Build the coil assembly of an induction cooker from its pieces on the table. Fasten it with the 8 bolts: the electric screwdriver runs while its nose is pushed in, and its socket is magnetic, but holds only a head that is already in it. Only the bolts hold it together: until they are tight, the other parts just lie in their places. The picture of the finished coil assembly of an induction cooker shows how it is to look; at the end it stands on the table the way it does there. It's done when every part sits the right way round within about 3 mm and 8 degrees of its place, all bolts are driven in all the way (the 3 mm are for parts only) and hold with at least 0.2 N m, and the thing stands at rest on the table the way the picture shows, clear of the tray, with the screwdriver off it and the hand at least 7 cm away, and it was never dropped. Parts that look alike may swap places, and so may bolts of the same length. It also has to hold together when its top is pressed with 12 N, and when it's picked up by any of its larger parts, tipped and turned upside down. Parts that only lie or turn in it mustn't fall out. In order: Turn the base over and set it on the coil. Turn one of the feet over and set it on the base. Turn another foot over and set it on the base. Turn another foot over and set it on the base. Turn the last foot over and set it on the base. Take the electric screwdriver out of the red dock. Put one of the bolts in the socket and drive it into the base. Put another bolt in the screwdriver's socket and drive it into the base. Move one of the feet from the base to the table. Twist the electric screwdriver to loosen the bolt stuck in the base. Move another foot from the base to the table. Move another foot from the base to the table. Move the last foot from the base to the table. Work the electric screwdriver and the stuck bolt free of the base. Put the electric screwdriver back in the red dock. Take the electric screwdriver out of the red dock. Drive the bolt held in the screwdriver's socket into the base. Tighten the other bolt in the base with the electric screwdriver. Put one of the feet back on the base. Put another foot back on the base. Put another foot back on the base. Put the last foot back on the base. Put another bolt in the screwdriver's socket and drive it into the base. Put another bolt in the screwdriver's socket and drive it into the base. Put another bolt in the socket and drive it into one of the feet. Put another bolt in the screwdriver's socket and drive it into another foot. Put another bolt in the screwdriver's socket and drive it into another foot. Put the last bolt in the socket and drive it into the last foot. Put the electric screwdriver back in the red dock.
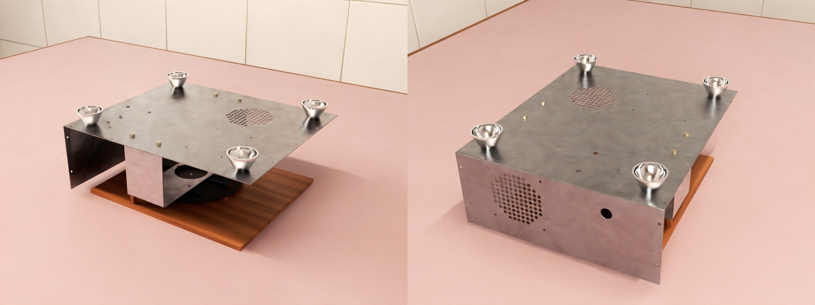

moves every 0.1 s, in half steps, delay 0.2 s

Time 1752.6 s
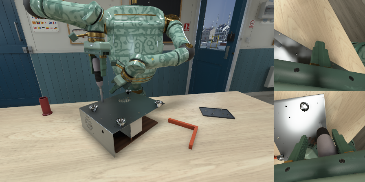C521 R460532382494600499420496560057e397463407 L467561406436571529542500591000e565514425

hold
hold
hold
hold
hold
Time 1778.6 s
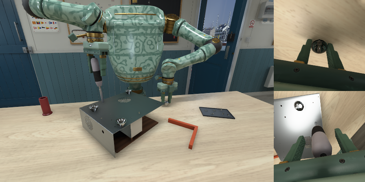C521 R458532386494600499420496560070e394462409 L544588426500600500592500539035e610507444

hold
hold
hold
hold
hold
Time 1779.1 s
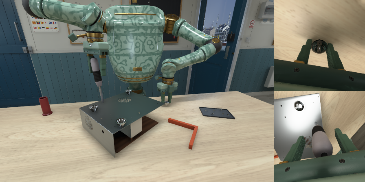C521 R458532386494600499420496560070e394462409 L544588426500600500592500539035e610507444

L497502499497500499500
L496506498
L499506498
L500504500
hold
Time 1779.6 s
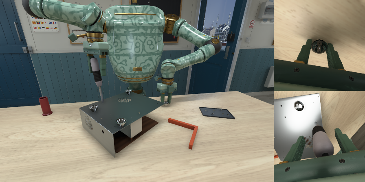C521 R458532386494600499420496560070e394462409 L544589425500600499592500539035e609508444

hold
L500500500
hold
hold
hold
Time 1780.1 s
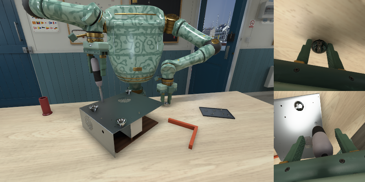C521 R458532386494600499420496560070e394462409 L544589425500600499592500539035e609508444

Le504512511
hold
hold
hold
hold
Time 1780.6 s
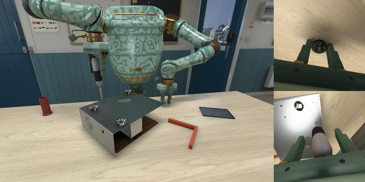C521 R458532386494600499420496560070e394463409 L544589425500600499592500539035e609510446

hold
hold
hold
hold
hold
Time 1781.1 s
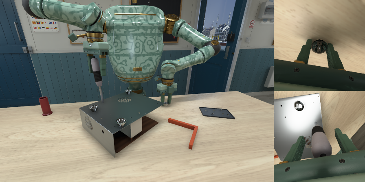C521 R458532386494600499420496560070e394463409 L544589425500600499592500539035e609510446

hold
hold
hold
hold
hold
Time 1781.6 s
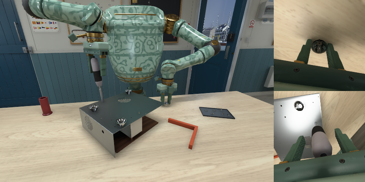C521 R458532386494600499420496560070e394463409 L544589425500600499592500539035e609510446

hold
hold
hold
hold
hold
